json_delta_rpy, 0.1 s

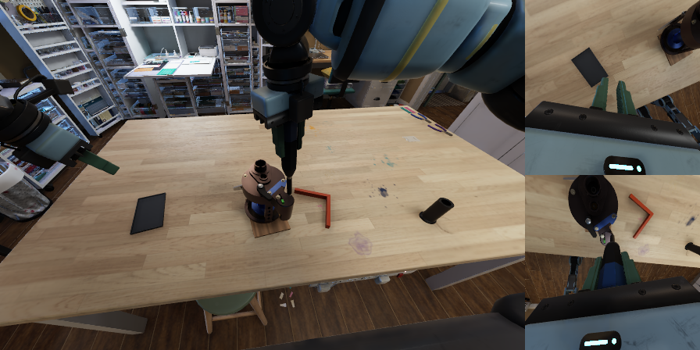R 489 -94 320, 1 -12 -99, 40 -91 12, 32. L 521 296 275, 31 -22 -93, -57 -82 1, 17. Base. Head -6 45. Camera 203 -9 530, 70 -8 -71, -11 -99 0

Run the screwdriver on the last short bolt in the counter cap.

{"right": {"position": {"x": 0.4, "y": -0.5, "z": 0.1}, "rotation": {"roll": 0.2, "pitch": 0.2, "yaw": 0.0}, "grip": 0.00}}
